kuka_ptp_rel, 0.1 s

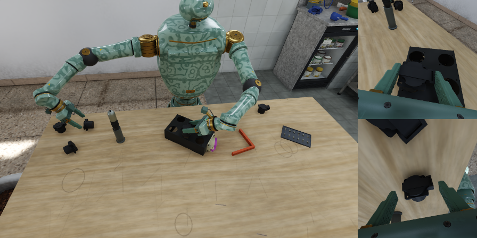R joints 105 83 -123 47 -82 107 8, 345 -649 57, -3 47 -88, -100 -6 0, 78. L joints 80 11 -70 62 146 -92 116, 517 -72 123, -43 -72 -54, -79 59 -18, 62. Torso joints 234. Base. Camera 1100 -197 797, -69 9 -72, 12 99 1

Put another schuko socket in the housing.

L: PTP_REL {A1 -0.28, A2 0.08, A3 -0.05, A4 0.30, A5 -0.29, A6 0.31, A7 -0.09}
L: GRIP(52.1)
